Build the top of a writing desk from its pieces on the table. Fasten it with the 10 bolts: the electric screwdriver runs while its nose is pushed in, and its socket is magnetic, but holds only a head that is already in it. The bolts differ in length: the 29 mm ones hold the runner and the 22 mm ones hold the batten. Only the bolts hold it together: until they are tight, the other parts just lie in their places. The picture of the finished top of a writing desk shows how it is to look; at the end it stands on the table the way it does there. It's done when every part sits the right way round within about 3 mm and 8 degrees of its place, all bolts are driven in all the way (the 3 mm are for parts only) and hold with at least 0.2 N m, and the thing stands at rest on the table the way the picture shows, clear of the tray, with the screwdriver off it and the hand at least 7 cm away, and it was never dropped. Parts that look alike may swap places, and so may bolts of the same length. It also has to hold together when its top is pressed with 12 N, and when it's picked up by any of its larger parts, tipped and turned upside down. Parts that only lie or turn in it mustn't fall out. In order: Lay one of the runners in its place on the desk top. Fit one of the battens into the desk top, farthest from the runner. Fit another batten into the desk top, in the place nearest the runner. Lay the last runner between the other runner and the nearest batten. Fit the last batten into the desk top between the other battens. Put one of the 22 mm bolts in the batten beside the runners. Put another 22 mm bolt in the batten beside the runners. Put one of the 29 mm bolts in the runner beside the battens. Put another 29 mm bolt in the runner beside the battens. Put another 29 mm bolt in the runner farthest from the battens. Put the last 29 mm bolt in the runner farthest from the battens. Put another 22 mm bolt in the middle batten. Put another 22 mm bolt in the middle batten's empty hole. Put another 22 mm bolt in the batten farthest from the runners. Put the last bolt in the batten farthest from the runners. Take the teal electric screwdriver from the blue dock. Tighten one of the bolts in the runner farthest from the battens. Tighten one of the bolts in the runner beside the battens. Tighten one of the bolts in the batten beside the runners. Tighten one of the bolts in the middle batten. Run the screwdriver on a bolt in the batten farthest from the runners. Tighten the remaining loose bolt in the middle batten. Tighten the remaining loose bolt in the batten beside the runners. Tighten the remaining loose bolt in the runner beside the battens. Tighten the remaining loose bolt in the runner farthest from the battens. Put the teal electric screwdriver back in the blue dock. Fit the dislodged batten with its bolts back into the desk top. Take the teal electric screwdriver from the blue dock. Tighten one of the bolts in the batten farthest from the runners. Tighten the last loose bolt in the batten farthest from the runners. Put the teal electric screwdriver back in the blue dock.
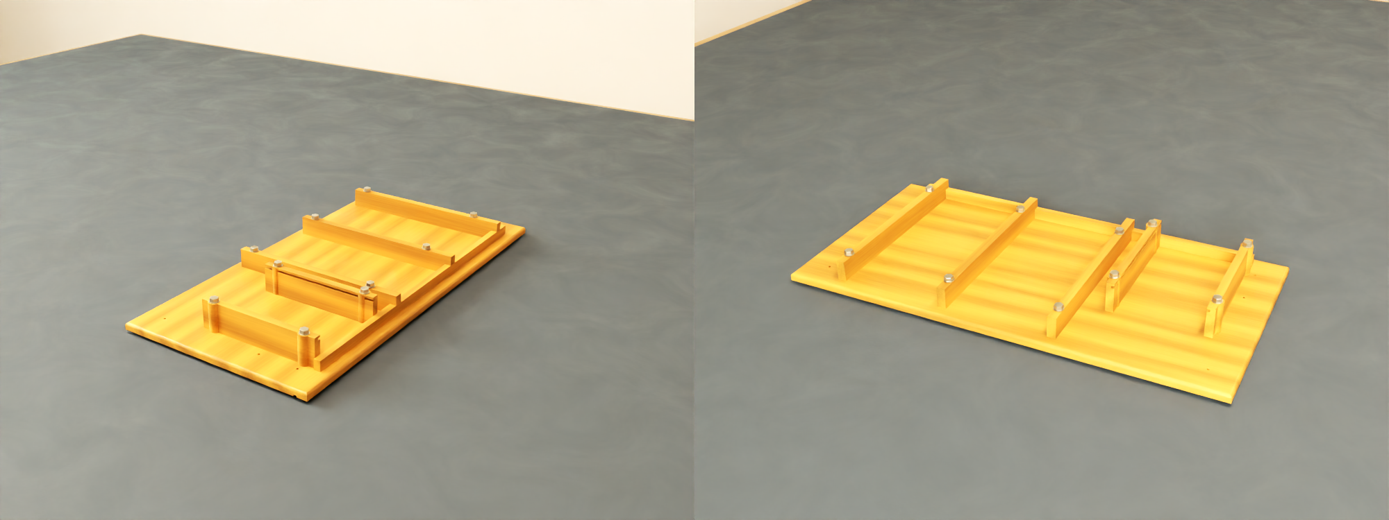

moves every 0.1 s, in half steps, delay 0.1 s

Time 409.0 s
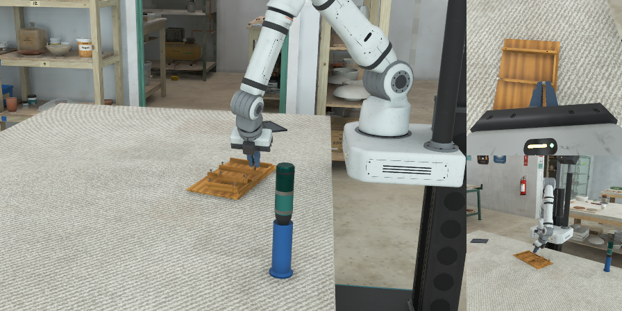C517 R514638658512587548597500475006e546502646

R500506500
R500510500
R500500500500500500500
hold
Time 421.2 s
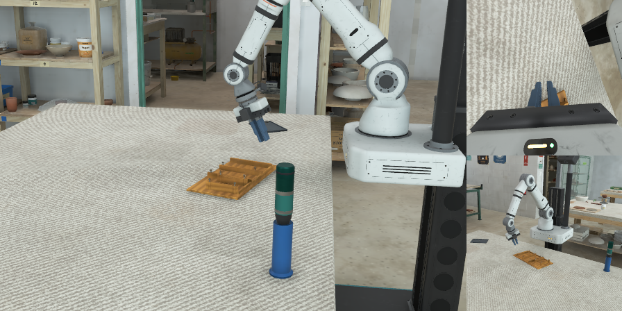C517 R525633708539591488572462442011e548499694

R508502594472526511500
R507502592471526514500
R509502595474526519500
R508502601479526523500
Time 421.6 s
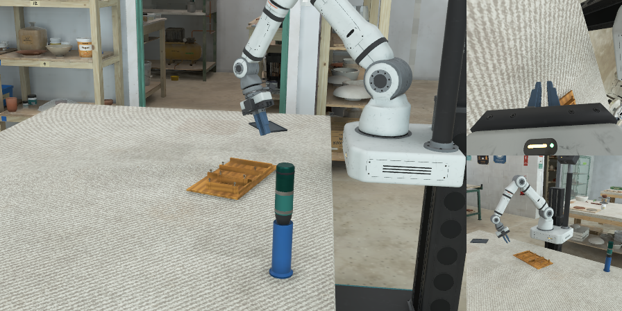C517 R526634730523588459563454438011e555504719

R508498601482526529500
R505496600482526533500
R504496603484526534500
R504496605486526533500
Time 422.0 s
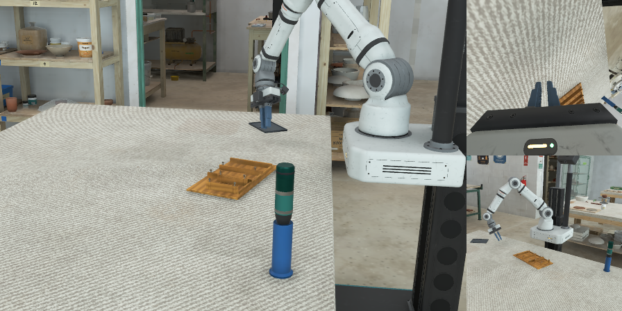C517 R527633749498584446561458433011e563508732

R504500605490526535500
R504504603495528537500
R505510605502528537500
R504514605510528538500
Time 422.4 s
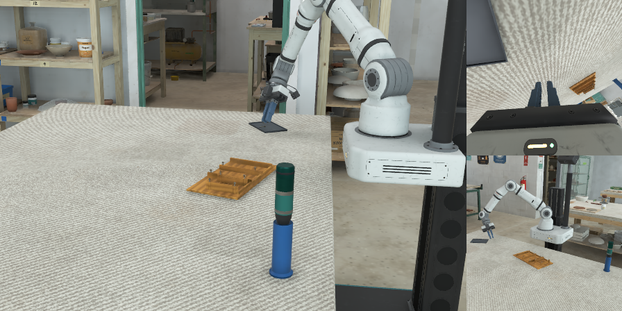C517 R527633774462575446555472422011e577518749

R502518606512530539500
R502518606512530539500
R502520595510526535500
R501524580509522529500
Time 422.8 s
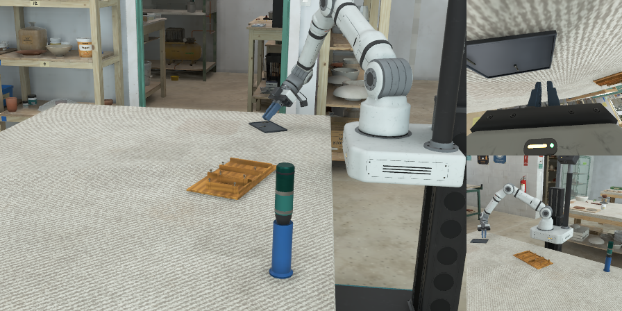C517 R528637797433564463543492410011e586528759

R499524556507518521500
R499520535506512515500
R500516516504506507500
R501512506
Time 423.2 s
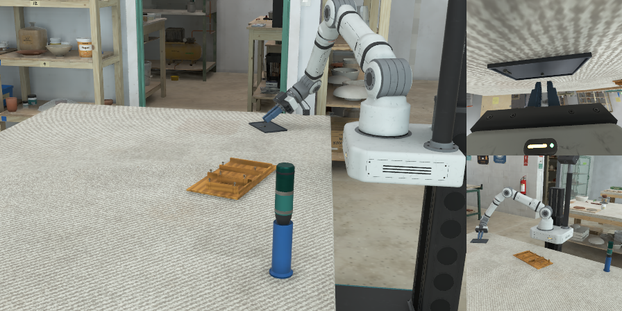C517 R528641806423557472535501406011e589535763

hold
hold
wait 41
R499502498
R496504497500502500500
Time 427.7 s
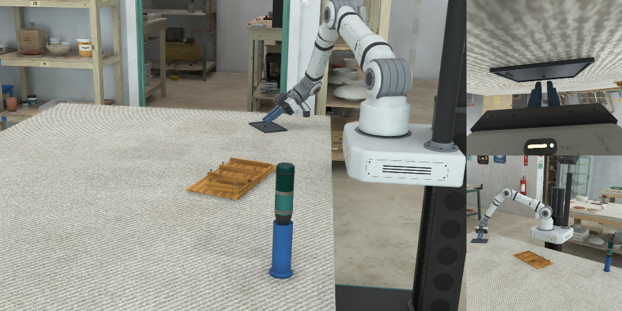C517 R528641806423557472535501406011e589535764

R495506498
R492508498500502500500
R492510498
R495508496500502500500
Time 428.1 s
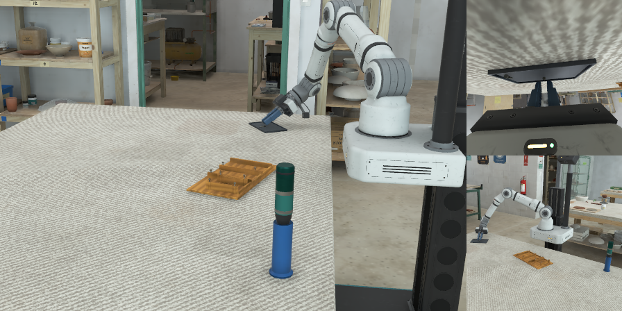C517 R527643806423557473534501406011e588536764

R498506497
R501506497
R502506499
R500506500
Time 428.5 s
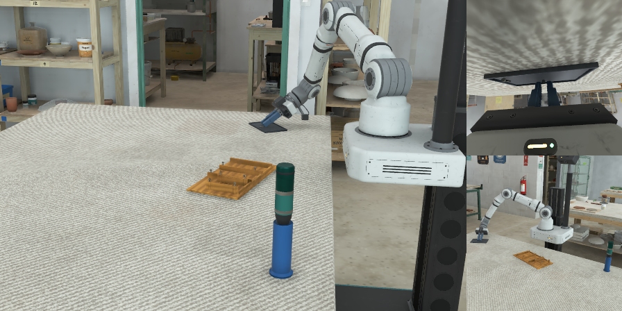C517 R526644805422557473533501406011e588536764

hold
hold
R500502500500500500489
hold
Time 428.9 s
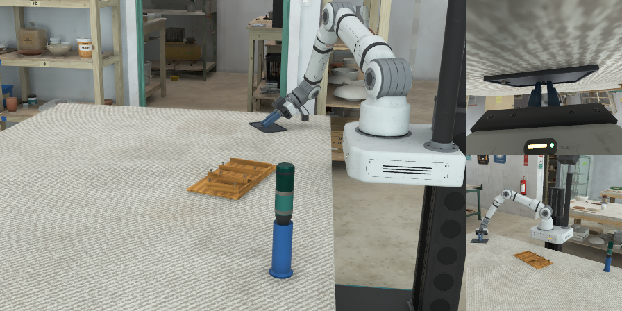C517 R526645805422557473533501406011e588537764

hold
hold
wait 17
R500500500
R499496498
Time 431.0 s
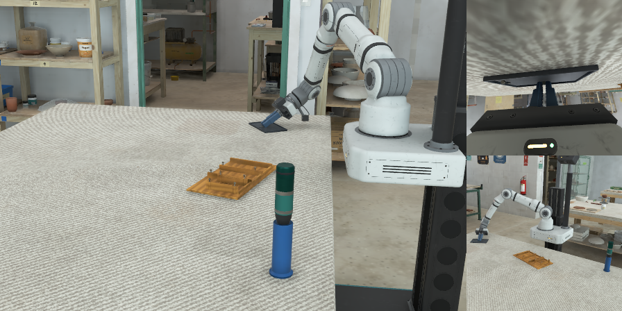C517 R526645805422557473533501406006e588537764

R498486488499496494500
R497478470496492489500
R497474449493486479500
R501472428488480470500
